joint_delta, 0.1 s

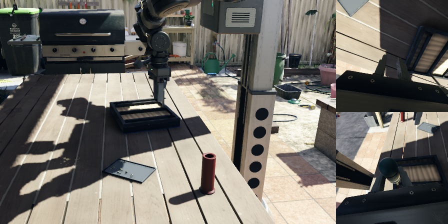R joints 69 31 -105 117 -31 2 -128, 324 1 206, -29 72 -63, 93 38 0, 36. L joints 85 44 -113 129 -71 -19 7, 368 281 181, 0 0 -100, 25 -97 0, 28. Torso joints 859. Base. Camera 453 1439 543, -10 -93 -34, -99 10 2

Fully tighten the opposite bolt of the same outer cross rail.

R505502503506498500506464 L500500500500500499500500 B500500500
